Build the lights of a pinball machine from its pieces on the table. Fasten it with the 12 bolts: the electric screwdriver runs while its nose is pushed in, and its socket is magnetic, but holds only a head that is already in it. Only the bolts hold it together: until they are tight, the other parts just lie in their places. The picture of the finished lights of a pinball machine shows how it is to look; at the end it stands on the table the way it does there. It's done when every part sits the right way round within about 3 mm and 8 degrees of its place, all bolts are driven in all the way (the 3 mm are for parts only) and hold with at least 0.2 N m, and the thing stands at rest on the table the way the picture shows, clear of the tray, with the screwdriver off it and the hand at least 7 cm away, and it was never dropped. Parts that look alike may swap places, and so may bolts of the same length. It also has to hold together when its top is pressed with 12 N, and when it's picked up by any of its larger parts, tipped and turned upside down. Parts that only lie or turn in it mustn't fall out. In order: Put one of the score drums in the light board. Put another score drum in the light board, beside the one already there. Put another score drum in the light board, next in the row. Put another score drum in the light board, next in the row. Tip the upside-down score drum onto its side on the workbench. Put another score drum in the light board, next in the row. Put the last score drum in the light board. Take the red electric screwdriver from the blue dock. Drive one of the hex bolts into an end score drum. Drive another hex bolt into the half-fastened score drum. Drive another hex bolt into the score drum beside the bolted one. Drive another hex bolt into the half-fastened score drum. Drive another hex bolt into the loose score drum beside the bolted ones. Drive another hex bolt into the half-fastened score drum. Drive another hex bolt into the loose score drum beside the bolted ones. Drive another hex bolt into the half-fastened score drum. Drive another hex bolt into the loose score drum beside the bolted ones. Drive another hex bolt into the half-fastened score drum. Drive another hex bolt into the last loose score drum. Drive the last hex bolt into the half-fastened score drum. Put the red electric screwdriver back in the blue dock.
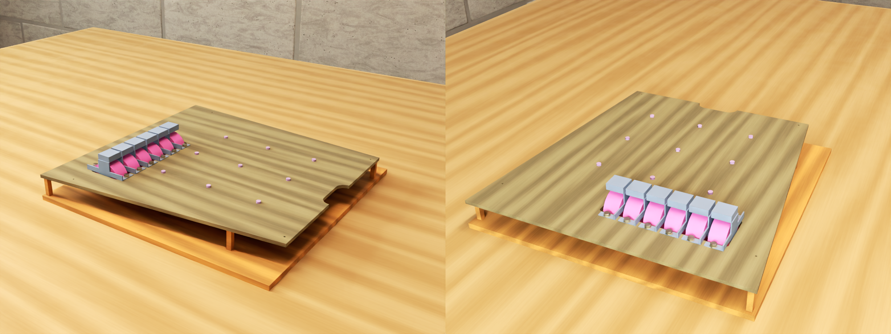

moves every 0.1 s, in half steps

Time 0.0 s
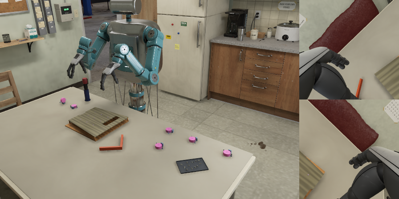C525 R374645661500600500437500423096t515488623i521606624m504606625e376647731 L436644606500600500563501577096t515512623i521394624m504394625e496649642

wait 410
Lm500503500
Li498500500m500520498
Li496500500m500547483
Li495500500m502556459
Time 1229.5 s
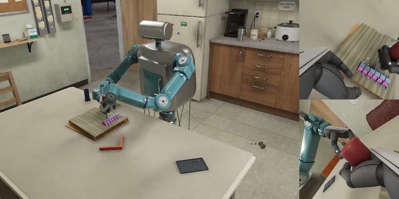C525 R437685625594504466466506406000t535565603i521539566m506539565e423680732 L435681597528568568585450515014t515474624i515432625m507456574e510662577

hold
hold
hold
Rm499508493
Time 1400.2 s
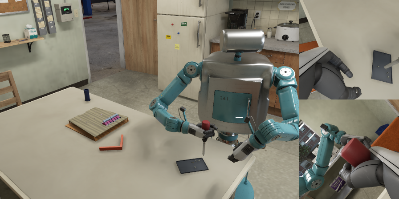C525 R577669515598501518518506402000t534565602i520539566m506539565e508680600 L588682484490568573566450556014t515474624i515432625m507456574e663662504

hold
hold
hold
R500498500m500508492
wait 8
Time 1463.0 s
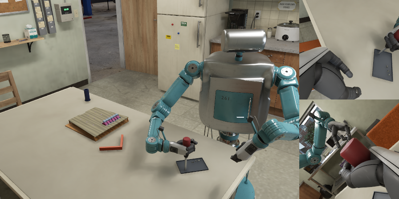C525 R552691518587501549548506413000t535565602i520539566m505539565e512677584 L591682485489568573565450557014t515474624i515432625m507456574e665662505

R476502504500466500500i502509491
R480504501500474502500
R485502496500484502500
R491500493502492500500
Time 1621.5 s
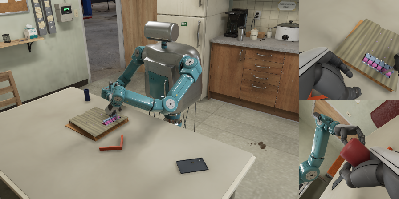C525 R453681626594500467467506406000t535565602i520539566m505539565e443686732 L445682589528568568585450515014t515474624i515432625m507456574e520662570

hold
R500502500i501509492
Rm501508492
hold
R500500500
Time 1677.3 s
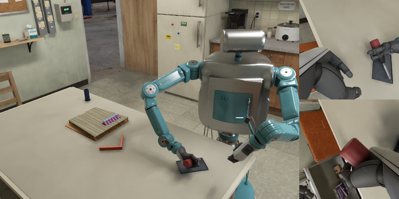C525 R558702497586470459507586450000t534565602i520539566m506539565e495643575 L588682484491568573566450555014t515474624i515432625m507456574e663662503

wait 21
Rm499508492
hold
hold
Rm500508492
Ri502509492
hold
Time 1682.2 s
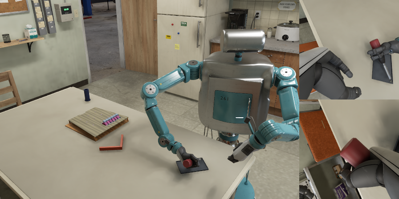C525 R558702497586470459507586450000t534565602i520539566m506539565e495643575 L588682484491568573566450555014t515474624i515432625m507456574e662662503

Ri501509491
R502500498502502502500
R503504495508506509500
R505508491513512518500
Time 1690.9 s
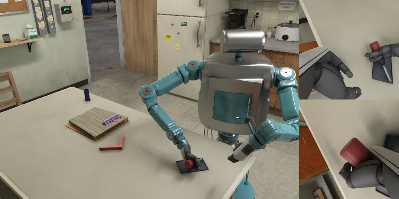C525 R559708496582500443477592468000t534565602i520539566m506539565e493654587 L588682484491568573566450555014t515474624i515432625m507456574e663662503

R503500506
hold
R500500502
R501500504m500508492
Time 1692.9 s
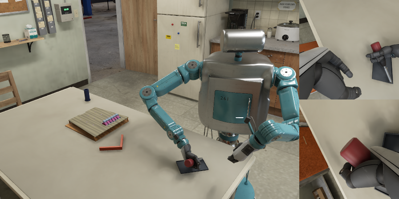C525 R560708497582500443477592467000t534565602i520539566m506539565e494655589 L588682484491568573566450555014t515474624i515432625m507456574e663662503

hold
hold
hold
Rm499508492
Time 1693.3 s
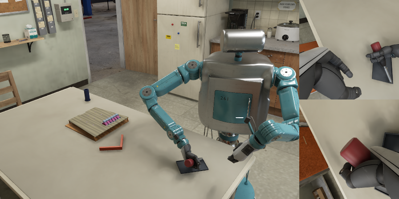C525 R560708497582500443477592467000t534565602i520539566m506539565e494655589 L588682484491568573566450555014t515474624i515432625m507456574e663662503

hold
hold
hold
hold
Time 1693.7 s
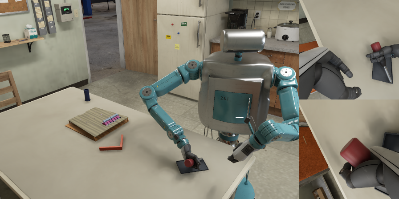C525 R560708497582500443477592468000t534565602i520539566m505539565e494655589 L588682484491568573566450555014t515474624i515432625m507456574e663662503

hold
hold
Rm501507491
hold
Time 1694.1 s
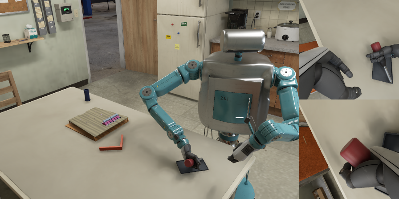C525 R560708497582500443477592468000t534565602i520539566m505539565e494655589 L588682484491568573566450555014t515474624i515432625m507456574e663662503

hold
hold
hold
hold
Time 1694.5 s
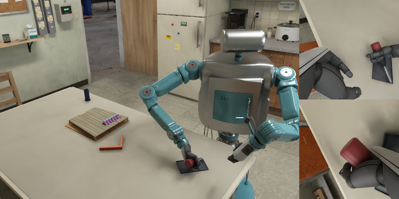C525 R560708497582500443477592467000t534565602i520539566m506539565e494655589 L588682484491568573566450555014t515474624i515432625m507456574e663662503

R500500502m500508492
hold
R500498500
R497498496
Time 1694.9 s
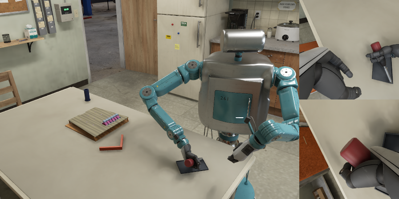C525 R560708496582500443477592468000t534565602i520539566m506539565e494655589 L588682484491568573566450555014t515474624i515432625m507456574e663662503

R497498494
R494496491
R494496491
R497496492
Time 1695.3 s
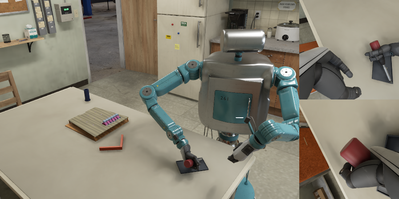C525 R559707495582500443477592468000t534565602i520539566m506539565e494654588 L588682484491568573566450555014t515474624i515432625m507456574e663662503

R499496494
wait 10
Rm499508492
hold
hold
Ri502509492m500508492
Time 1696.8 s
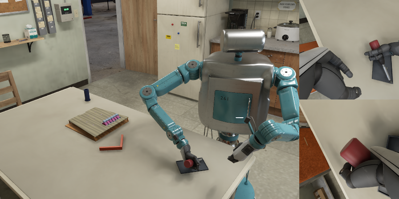C525 R559707494582500443477592468000t534565602i520539566m505539565e494654587 L588682484491568573566450555014t515474624i515432625m507456574e663662503

hold
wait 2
Rm501508492
hold
hold
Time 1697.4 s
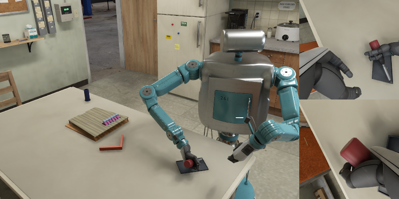C525 R559707494582500443477592468000t534565602i521539566m506539565e494654587 L588682484491568573566450555014t515474624i515432625m507456574e663662503

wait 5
Ri501509492
hold
hold
Rm499508493
hold
hold
hold
hold
Ri501509491
hold
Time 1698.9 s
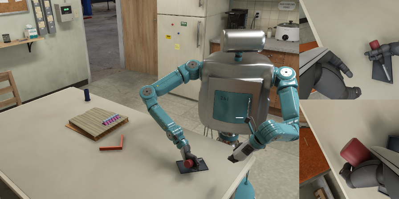C525 R559707494582500443477592468000t534565602i520539566m505539565e494654587 L588682484491568573566450555014t515474624i515432625m507456574e663662503

Rm501508492
hold
hold
Ri501509492
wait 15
Rm500507491
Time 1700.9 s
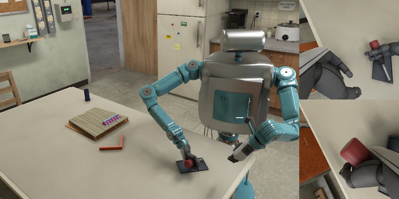C525 R559707494582500443477592468000t534565602i520539566m506539565e494654587 L588682484491568573566450555014t515474624i515432625m507456574e663662503

hold
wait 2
Ri502509492
hold
hold
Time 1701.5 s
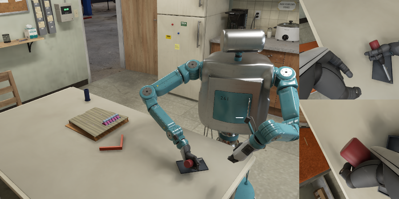C525 R559707494582500443477592468000t534565602i521539566m506539565e494654587 L588682484491568573566450555014t515474624i515432625m507456574e663662503

hold
Rm500508492
Ri501509492
R500496500
R500486502
R503476504499500504500
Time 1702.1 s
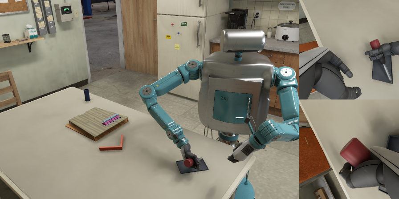C525 R559705494582500443477592468000t534565602i520539566m506539565e493654587 L588682484491568573566450555014t515474624i515432625m507456574e663662503

R505466507488502512500
R506458511477506520500e509552555
R505456515474508525500e519564564
R507456517472508527500e524562559
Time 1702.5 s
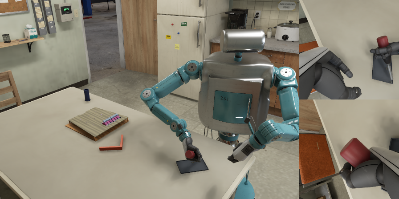C525 R560697497580503439463581455000t534565602i520539566m506539565e495662597 L588682484491568573566450555014t515474624i515432625m507456574e663662503

R509458519470508525500i501509492e529558554
R510460521472508525500e535556551
R510462523472508525500e543556550
R512462524472508525500m499508493e549556551
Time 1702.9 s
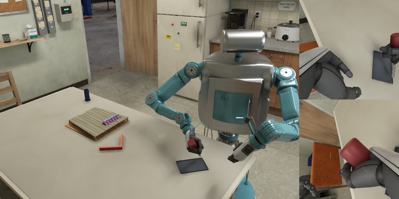C525 R562689502575505434446562443000t534565602i520539566m505539565e502674608 L588681484491568573566450555014t515474624i515432625m507456574e662662503

R514466524472508525500
R517470526472508525500
R518474525472506525500
R520476525472506525500
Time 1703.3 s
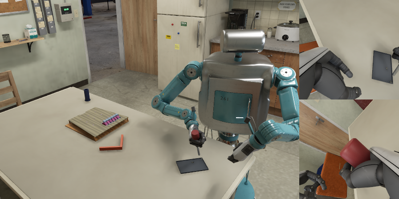C525 R565682507571504429433537435000t534565602i520539566m505539565e512683617 L588682484491568573566450555014t515474624i515432625m507456574e663662503

R521478527472508525500m501508492
R523482529472508525500
R523486527472506525500
R520488523475506522500
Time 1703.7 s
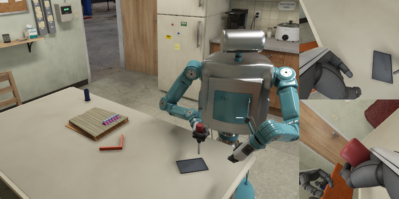C525 R569679512566502425426511434000t534565602i520539566m505539565e524689627 L588682484491568573566450555014t515474624i515432625m507456574e663662503

R513494514486504513500
hold
hold
R500500500500500500500
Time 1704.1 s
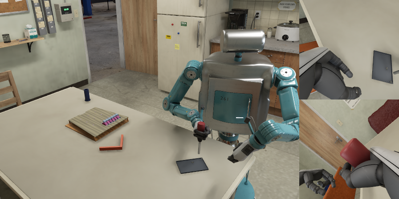C525 R570678514565501424424506435000t534565602i520539566m505539565e530691630 L588682484491568573566450555014t515474624i515432625m507456574e663662503

hold
hold
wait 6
R500498500
R500484500
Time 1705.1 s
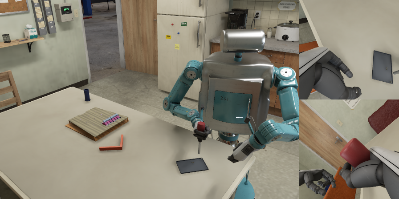C525 R570678514565501424424506435000t534565602i520539566m505539565e530691631 L588682484491568573566450555014t515474624i515432625m507456574e663662503

R500462500
R500448500
R500444502
R500456502
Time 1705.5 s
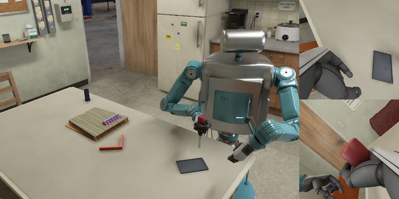C525 R570667514565500424424506435000t534565602i520539566m505539565e525690626 L588682484491568573566450555014t515474624i515432625m507456574e663662503

hold
hold
hold
hold
R500498500
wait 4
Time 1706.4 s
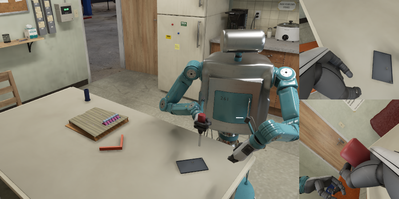C525 R570666514565501424424506435000t534565602i520539566m505539565e524690625 L588682484491568573566450555014t515474624i515432625m507456574e663662503

R502500500502498502500
R510498496502492502500
R517496495505484503500
R525496494507476505500
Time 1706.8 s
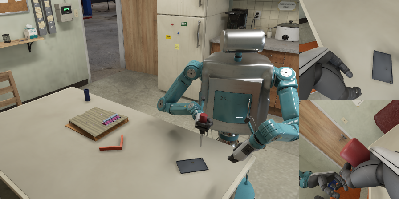C525 R573666513571503430430506429000t534565602i520539566m505539565e521688622 L588682484491568573566450555014t515474624i515432625m507456574e663662503

R530496495509470507500
R528498499514466510500
R521500503516466511500
R511500506518468511500e434436460
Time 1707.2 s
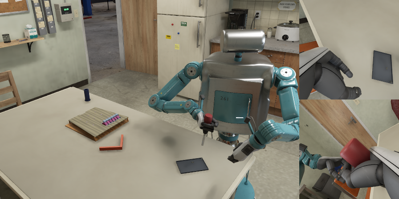C525 R579666513585513449448510415000t534565602i520539566m505539565e507679612 L588682484491568573566450555014t515474624i515432625m507456574e663662503

R501500508518472511500
R493498509518476511500
R487496508518482511500
R483494509516486509500
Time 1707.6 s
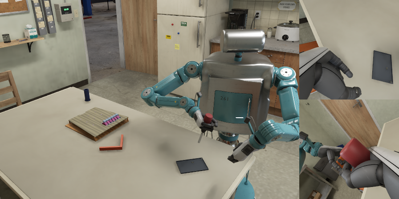C525 R578666516591524465461519410000t534565602i520539566m505539565e496665607 L588682484491568573566450555014t515474624i515432625m507456574e663662503

R485494507511490506500
R490496504
R496498501502498502500
hold
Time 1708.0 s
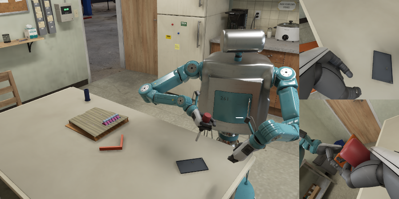C525 R577666517591527470464521409000t534565602i520539566m505539565e492659606 L588682484491568573566450555014t515474624i515432625m507456574e663662503

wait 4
Ri501509493
hold
R500502502500498502500
R501508506498496500500e501506508
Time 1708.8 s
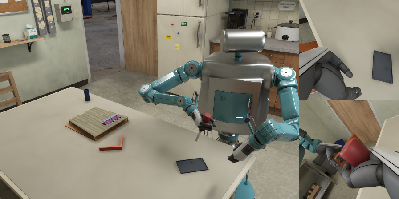C525 R577666517592527471465521409000t534565602i520539566m505539565e492659606 L588682484491568573566450555014t515474624i515432625m507456574e663662503

R501514508498492498500i501509492
R504518510498488498500e505508515
R504518511496486499500
R507518515495486497500e502504514
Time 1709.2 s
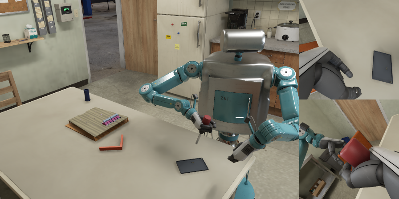C525 R578670519594524478473519406000t534565602i520539566m505539565e493660609 L588681484491568573566450555014t515474624i515432625m507456574e663662503

R505516515497486496500e500504512
R504512513497484496500e499500506
R502510512495484497500e496492503
R502508512495486497500e496490501
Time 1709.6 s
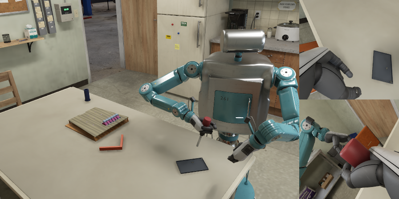C525 R579673523597520488484517403000t534565602i520539566m505539565e493660611 L588681484491568573566450555014t515474624i515432625m507456574e662662503

R502504510498488498500e496494501
R501502508498490498500e498498500
R499502508495490497500e503506504
R497500509495488497500e508516509
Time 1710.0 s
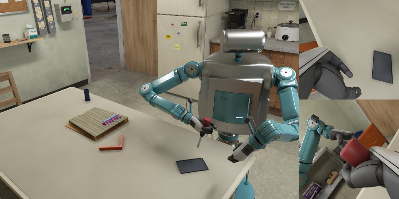C525 R579673525598517495492515401000t534565602i520539566m505539565e493660611 L588682484491568573566450555014t515474624i515432625m507456574e662662503

R495494509495486495500
R491488506494484491500i502509492
R484480499494488489500e511516504
R474474488492494487500e500500498
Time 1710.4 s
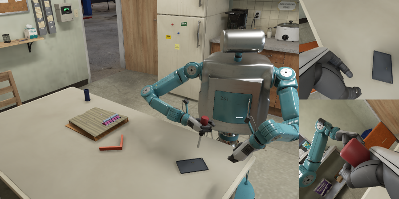C525 R576670525599510503502511401000t534565602i521539566m506539565e495664613 L588681484491568573566450555014t515474624i515432625m507456574e663662503

R468474481492502489500e491484495
R466478477494508491500e487478496
R468482479495510493500e489480498
R473488482495510495500e492482499
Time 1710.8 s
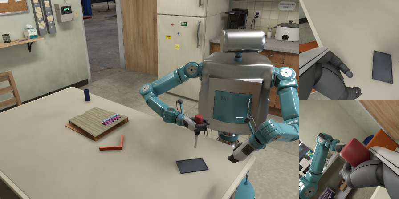C525 R569665521600503498497507400000t534565602i521539566m506539565e493661612 L588682484491568573566450555014t515474624i515432625m507456574e663662503

R477490484497508496500i501509492e492486499
R482494487498508498500e494490499
R486496492498506498500
R493496497
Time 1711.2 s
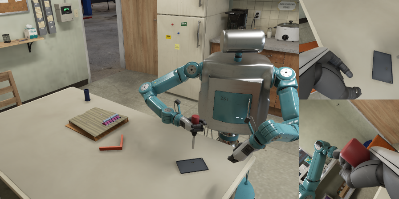C525 R565664518600501493493505400000t534565602i520539566m506539565e492659612 L588682484491568573566450555014t515474624i515432625m507456574e662662503

hold
R500500500m499508492
hold
hold
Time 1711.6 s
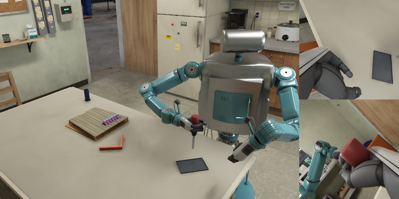C525 R565664518600500493493505400000t534565602i520539566m505539565e493660612 L588682484491568573566450555014t515474624i515432625m507456574e662662503

hold
hold
hold
Rm501508493
hold
hold
Ri501509491m500508492
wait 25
Ri501509492
hold
hold
hold
hold
Rm499508492
hold
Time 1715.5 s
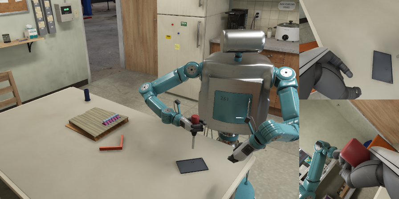C525 R565664518600500493493505400000t534565602i520539566m505539565e493660613 L588682484491568573566450555014t515474624i515432625m507456574e662662503

hold
hold
Rm500508492
hold
hold
Rm501508492
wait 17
Rm499508492
hold
hold
hold
